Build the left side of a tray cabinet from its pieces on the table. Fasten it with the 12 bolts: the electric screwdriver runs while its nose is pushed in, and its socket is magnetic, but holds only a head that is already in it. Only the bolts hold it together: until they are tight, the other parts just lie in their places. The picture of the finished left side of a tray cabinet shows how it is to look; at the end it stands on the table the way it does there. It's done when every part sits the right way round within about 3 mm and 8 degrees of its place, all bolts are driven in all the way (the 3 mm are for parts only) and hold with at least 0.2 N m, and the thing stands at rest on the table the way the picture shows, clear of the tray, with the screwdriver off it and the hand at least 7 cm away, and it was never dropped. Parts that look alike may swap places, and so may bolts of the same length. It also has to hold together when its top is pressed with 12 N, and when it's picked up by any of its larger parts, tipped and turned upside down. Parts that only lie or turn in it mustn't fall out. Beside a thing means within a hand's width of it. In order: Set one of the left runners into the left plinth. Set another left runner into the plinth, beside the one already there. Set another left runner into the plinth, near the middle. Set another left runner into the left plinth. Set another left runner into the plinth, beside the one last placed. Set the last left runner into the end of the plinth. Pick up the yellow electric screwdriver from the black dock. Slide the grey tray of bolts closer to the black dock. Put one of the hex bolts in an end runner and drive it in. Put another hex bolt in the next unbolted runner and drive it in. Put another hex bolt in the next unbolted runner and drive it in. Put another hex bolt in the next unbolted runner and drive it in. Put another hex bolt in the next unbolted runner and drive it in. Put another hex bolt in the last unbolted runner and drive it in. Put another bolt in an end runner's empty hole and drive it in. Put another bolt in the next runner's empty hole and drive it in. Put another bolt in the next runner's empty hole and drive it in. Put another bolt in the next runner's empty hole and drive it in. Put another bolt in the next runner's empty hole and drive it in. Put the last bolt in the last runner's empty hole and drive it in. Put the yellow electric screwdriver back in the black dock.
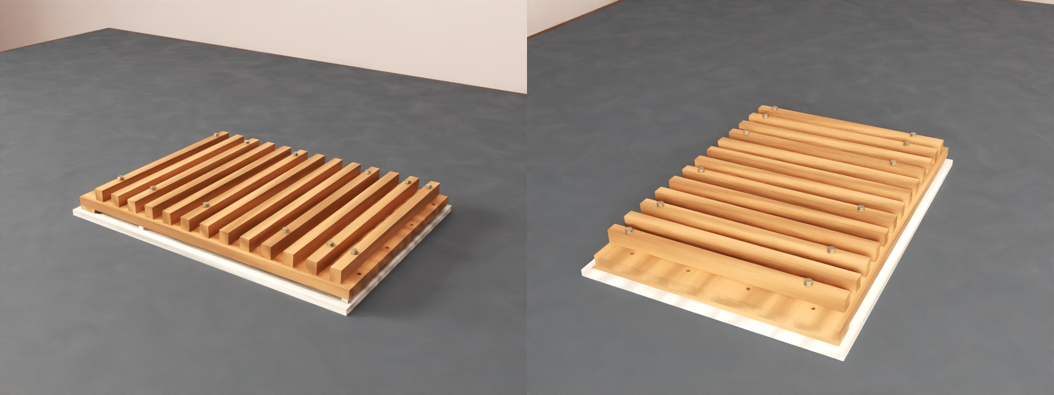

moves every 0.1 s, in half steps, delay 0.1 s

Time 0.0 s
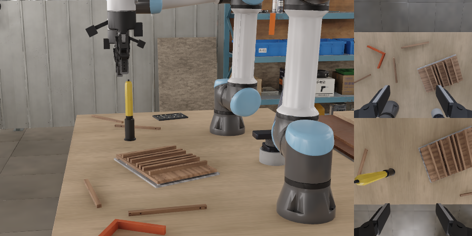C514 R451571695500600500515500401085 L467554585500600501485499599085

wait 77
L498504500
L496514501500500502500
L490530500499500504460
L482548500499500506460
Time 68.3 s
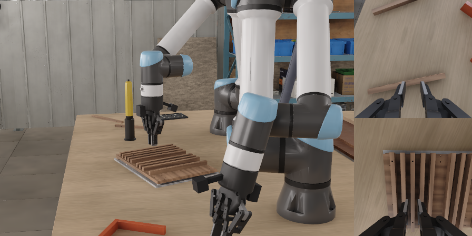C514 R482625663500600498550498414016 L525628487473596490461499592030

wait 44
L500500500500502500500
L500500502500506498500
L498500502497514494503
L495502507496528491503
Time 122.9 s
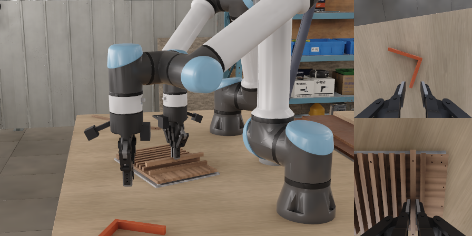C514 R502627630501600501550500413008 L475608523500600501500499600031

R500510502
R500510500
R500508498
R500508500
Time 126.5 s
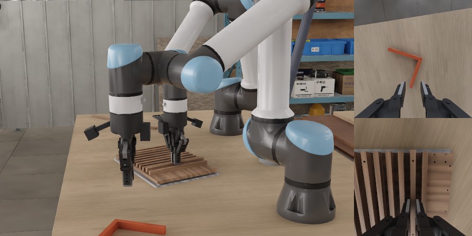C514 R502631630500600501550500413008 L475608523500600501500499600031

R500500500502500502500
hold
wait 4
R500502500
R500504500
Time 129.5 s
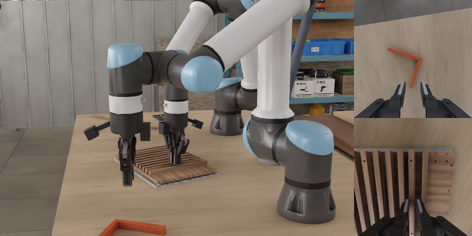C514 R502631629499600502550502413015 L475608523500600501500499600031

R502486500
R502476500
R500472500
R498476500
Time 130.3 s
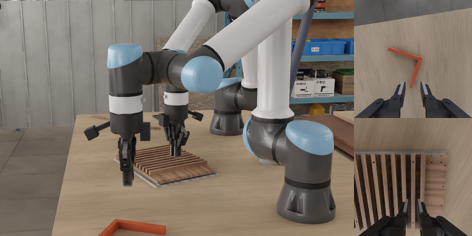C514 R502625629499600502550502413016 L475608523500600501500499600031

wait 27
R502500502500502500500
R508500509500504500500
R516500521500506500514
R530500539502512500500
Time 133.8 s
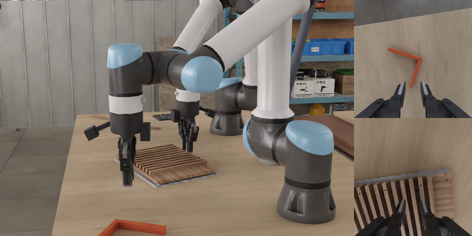C514 R513624644500600503534503406030 L475608523500600501500499600031

R567498583504530499500
R567498585504530499500
R562498586504530499500
R546496589506534499500
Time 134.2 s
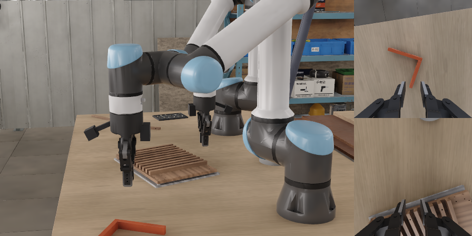C514 R528624662501600505512505401030 L475608523500600501500499600031

R528496592506540499500
R506498595506544499500
R489498600508548500500
R476496607510552500500
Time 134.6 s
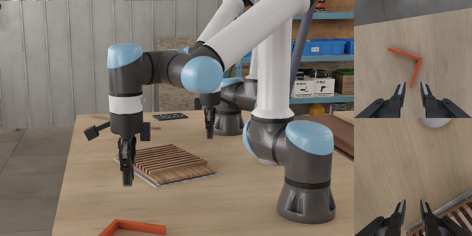C514 R532623683503600507481507402030 L475608523500600501500499600031

R468496606511552502500
R466498607511552502500
R467500604511552504500
R468500606511552504500
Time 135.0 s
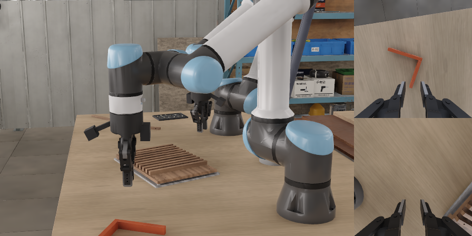C514 R526623705506599510446512417030 L475608523500600501500499600031

R468498608511552504500
R469498610511554506500
R470498606511552506500
R468496608511552506500
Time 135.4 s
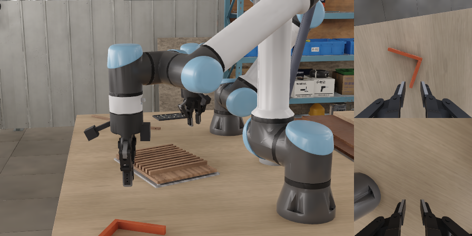C514 R519623729507599514417513445030 L475608523500600501500499600031

R466494607511552506500
R463494603513552506500
R458496596513548506500
R445500584511544506500
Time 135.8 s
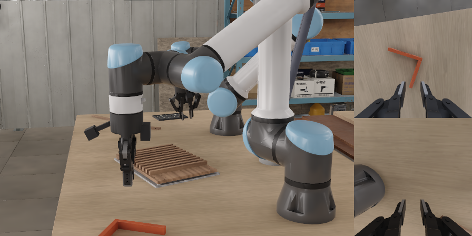C514 R512622751509598517402512482030 L475608523500600501500499600031

R431504573509540506500
R413508556509534506500
R402510542509530506500
R397510534509530506500
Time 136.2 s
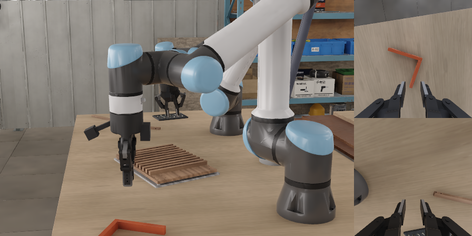C514 R496624765511597520401509511030 L475608523500600501500499600031

R396510531507528507500
R394512531507528507500
R398514532508526509500
R408512528505524507500
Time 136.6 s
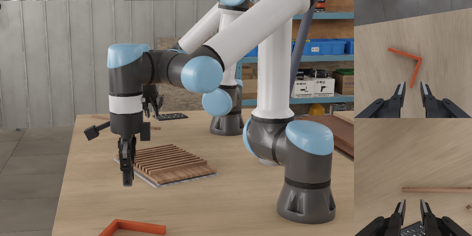C514 R473626772513597522406505533030 L475608523500600501500499600031

R423506523505520507500
R444504517505514505500
R463504511503508504500
R481502506
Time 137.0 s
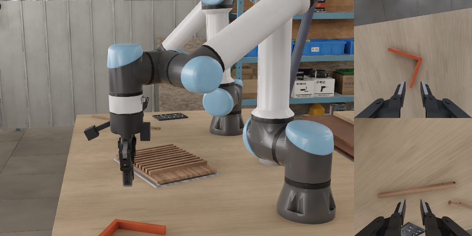C514 R459628776513596524411501546030 L475608523500600501500499600031

hold
hold
hold
hold
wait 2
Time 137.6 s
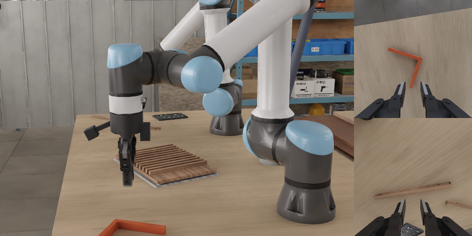C514 R457628777512596524411500546030 L475608523500600501500499600031

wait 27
R500500500500502500500
R498502500500508502500
R494502501499514504503
R491502504498526509503
R487502505496538513495
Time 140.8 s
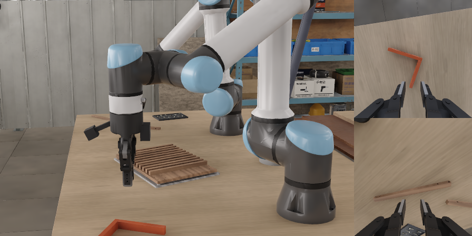C514 R457628777512597523414498551033 L475608523500600501500499600031

R485504505497550517500
R483504507495560517500
R481504508493564516500
R479504508493564516500
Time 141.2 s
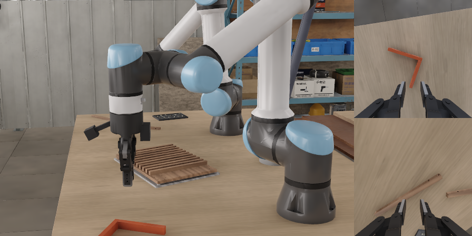C514 R454629778508598517439492579028 L475608523500600501500499600031

R479504506493564516500
R479504506492566514500
R481504508492562510500
R483508507492558510500
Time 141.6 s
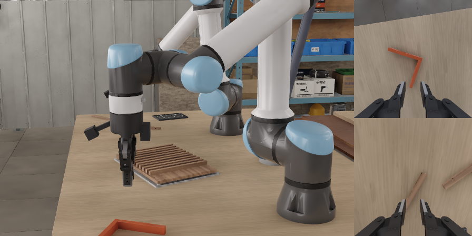C514 R449630780503600508485493599028 L475608523500600501500499600031

R485510505491548508500
R488514502493536505500
R492514502496520503500
R498510500498510502500
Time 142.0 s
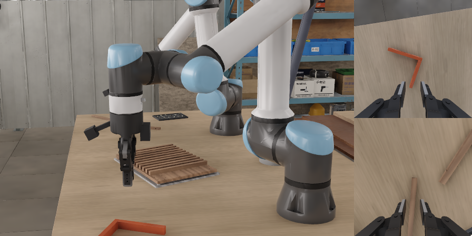C514 R445632781500600501522499597028 L475608523500600501500499600031

hold
R500502502500500500500
hold
R500500500
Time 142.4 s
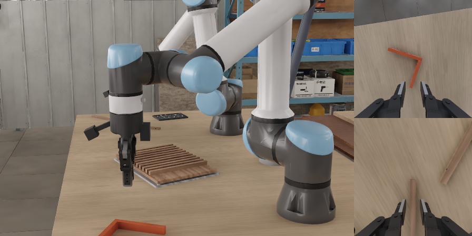C514 R445633781499600500527500596028 L475608523500600501500499600031

hold
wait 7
R500508500
R500518498
R502524498
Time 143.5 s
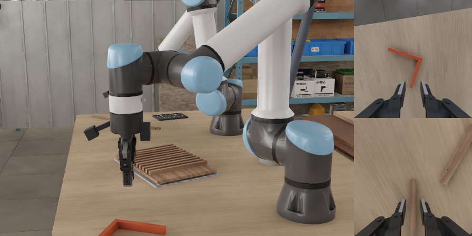C514 R445634781499600500527500596028 L475608523500600501500499600031

R502522500
R500514500
hold
hold
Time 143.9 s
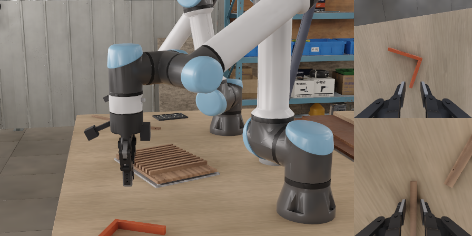C514 R445638781499600500526500596028 L475608523500600501500499600031

hold
hold
R500500500500502500472
hold
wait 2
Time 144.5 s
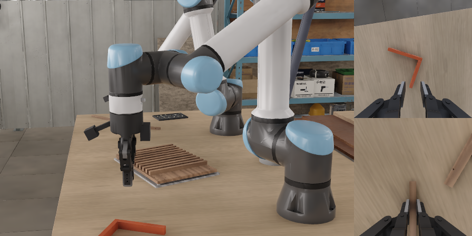C514 R445638781499600500527500596012 L475608523500600501500499600031

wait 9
R500494500 L500500508
R500484502 L500498518502502500540
R502472500500498500500 L497496537508502498500
R507464497498496500500 L495496558511502496500
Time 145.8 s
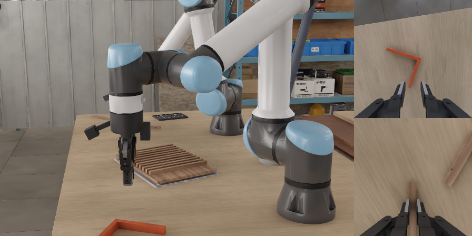C514 R445637781499600500527500596011 L475608525500600501500499600041

R520458488496488501500 L495494580513504495500
R537456481494478499500 L496490596517504495500
R557462470492466500500 L496486605519504494500
R574472461488456502500 L496486607519504494500
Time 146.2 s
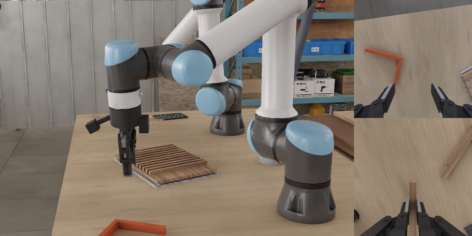C514 R450628778499600498518502598011 L474606542504599511502489599071

R585480455487448505500 L494488607521504494500
R586482451485442505500 L492488605521504494500
R579482444483440507500 L492488605521504494500
R567484438483442507500 L492488605521504494500
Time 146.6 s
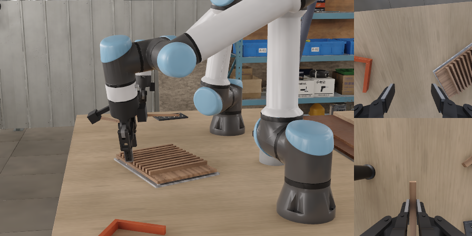C514 R467623769497599489480511597011 L473604565509597524504475597071

R554480430483440509500 L494488605521504494500
R540478423484438513500 L494490603521504494500
R533476418483436516500 L492490605522504496500
R529476417483438518500 L488488606522504496500
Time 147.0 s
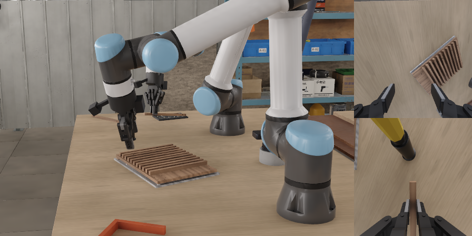C514 R479619754496597477438516577011 L471601588515592537506462592071

R528474413483438520500 L491488610522504496500
R529474411482436522500 L493490609522504496500
R528476413482438524500 L492490607524502495500
R528478413483440528500 L492488607524502495500
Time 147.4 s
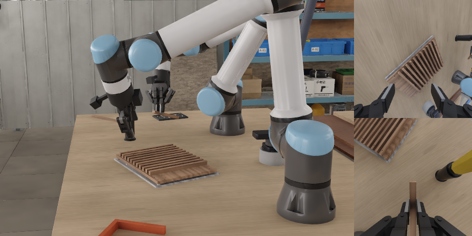C514 R486613735496594465408511538011 L470599612519585549507449586071

R529480417483442528500 L493490601522502496500
R530480415483440530500 L493494599520502496500
R529480417484442532500 L496502584518502497500
R528480415482444534500 L500508571514502499500
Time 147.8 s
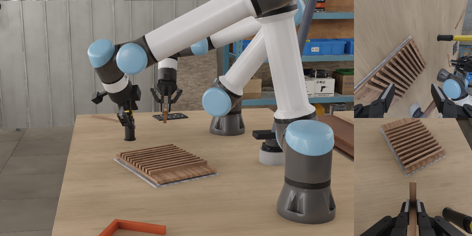C514 R493609717496588453401492494011 L468597634524576560507437577071

R526480413483446536500 L505516556510500500500
R518480413485448538500 L506518542
R503478412485450538500 L505518524
R490476406485452538500 L505514513
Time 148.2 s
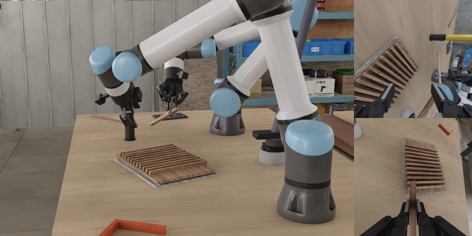C514 R498605698494582442417464458011 L469599647525572565507432573071

R477478405485454540500 L503508507
R469480402486456542500
R468484408485464538500
R471486422486470531500
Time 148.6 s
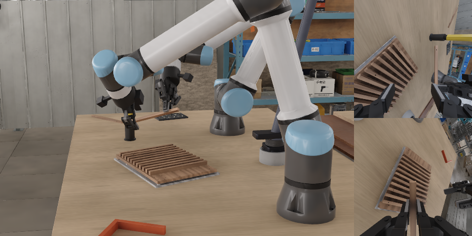C514 R494600677495575434450440437011 L470601649524572565507432573071

R476490441490476524500
R483494463493486518500
R490498480494492509500
hold
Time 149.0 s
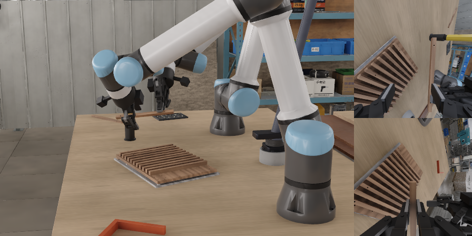C514 R489598664494569428474430434011 L470601649524572565507432573071

hold
hold
hold
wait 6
L500500500500500500460
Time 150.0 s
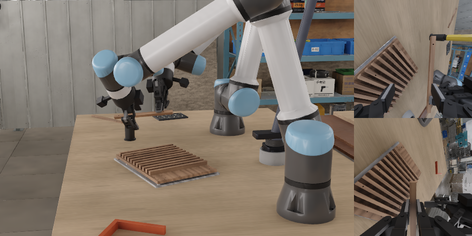C514 R488598664494568427476428435011 L470601649524572565506432573071

L501498506500500500460
L503494514500500500460
L505488526500502500480
L505484534
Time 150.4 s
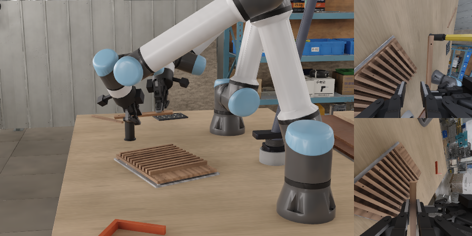C514 R488598664494568427476428435011 L470601651524572565507432573022

L508484539
L510488539
L508494533
L507502525
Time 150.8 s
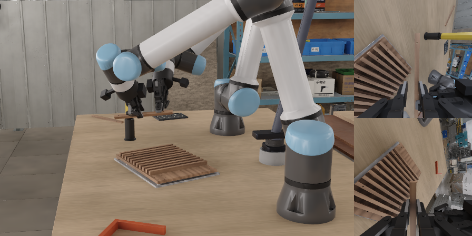C514 R488598664494568427476428435011 L472598659525572565507432573022

L505506515
L504508509
L503506504
hold
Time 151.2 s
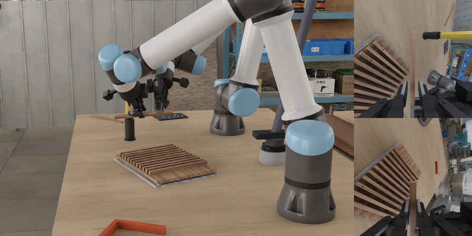C514 R488598664494568427476428435011 L473599662525572565507432573022

hold
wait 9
L500500502500500500478
hold
L500500500
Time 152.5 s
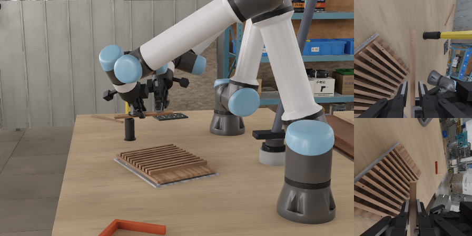C514 R488598664494568427476428435011 L473599663525572565507432573019

hold
hold
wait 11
R500500500500502502516
hold
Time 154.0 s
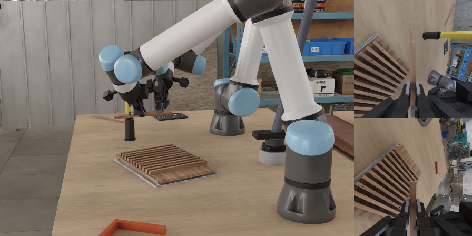C514 R488598664494568427476428435011 L473599663525572565508431572008

R500500500500500500500
hold
hold
hold
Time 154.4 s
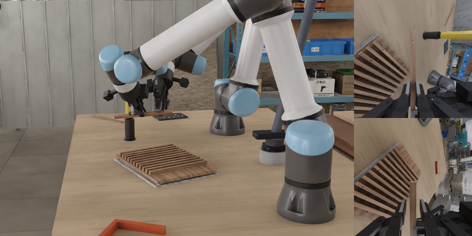C514 R488598664494568427476428435028 L473599663525572565507432573008

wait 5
R498498502
R500492508
R500482518
R501472528
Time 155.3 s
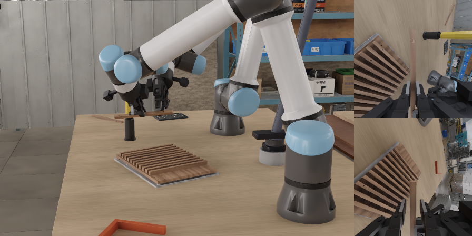C514 R488597664494568427476428435028 L473599663525572565507432573008

R500464543502500498500
R499458559506502497505
R498460572509508492500 L503500495501504504500
R493470581511512486496 L508502490500512512500
